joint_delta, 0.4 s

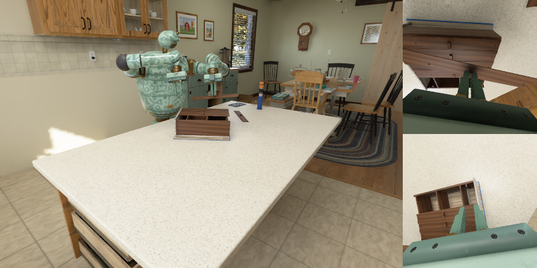R joints 117 34 -92 101 -136 112 70, 579 -164 1002, 36 -12 -93, -62 -78 -13, 20. L joints 98 22 -69 85 109 -112 -134, 617 70 981, 29 -16 -94, 75 65 12, 7. Torso joints 230. Base. Camera 1722 -826 1240, -76 55 -35, 59 81 0

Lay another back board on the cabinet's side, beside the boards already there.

R539674546618562511441500 L467354515312380612470494 B500500500
